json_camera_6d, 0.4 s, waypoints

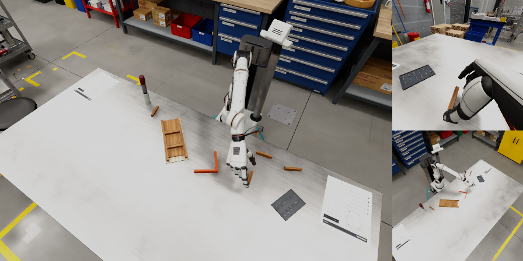R 280 223 1127, 46 70 55, -40 72 -57, 80, tips 21 -3 176, 21 135 178, 9 62 105, -14 57 94, -31 55 84. Base. Camera 1847, 0 -63 -78
{"arm": {"position": [0.280, 0.223, 1.127], "rotation": [0.791, -0.039, -0.611, -0.404, 0.716, -0.569], "gripper": 0.080, "thumb": [0.021, -0.003, 0.176], "index": [0.021, 0.135, 0.178], "middle": [0.009, 0.062, 0.105], "ring": [-0.014, 0.057, 0.094], "little": [-0.031, 0.055, 0.084]}, "base": [0.000, 0.000, 0.000]}

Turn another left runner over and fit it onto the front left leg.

{"arm": {"position": [0.277, 0.224, 1.130], "rotation": [0.715, -0.136, -0.686, -0.408, 0.715, -0.567], "gripper": 0.079, "thumb": [0.021, -0.003, 0.176], "index": [0.022, 0.135, 0.178], "middle": [0.009, 0.062, 0.105], "ring": [-0.014, 0.057, 0.094], "little": [-0.030, 0.056, 0.084]}, "base": [0.000, 0.000, 0.000]}
